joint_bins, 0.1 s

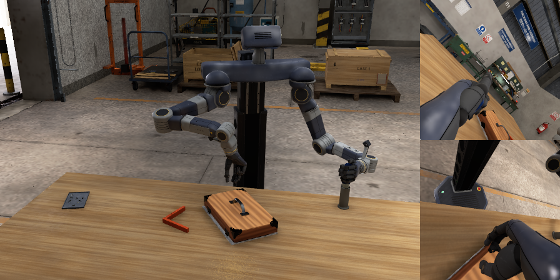R joints 60 76 -99 112 89 -78 -75, 356 -192 99, 26 -24 -94, -53 77 -35, 28, tips 15 25 124, 24 68 126, 6 68 125, -10 40 66, -21 40 59. L joints 69 28 -53 70 120 -78 -6, 493 224 192, -7 -99 8, -99 6 -11, 0, tips 56 -100 78, 22 -54 85, 5 -50 83, -12 -49 82, -31 -57 83. Torso joints 553. Base. Camera 2060 -516 946, -93 13 -35, 14 99 -1

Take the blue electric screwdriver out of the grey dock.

128 128 128 128 128 128 128 75 128 128 128 128 128 128 128 128 128 128 128 128 128 128 128 128 128 128 128 128 128 128 0 128 128 128 128 128 128 128 129 127 128 128 128 128 128 128 128 128 128 128
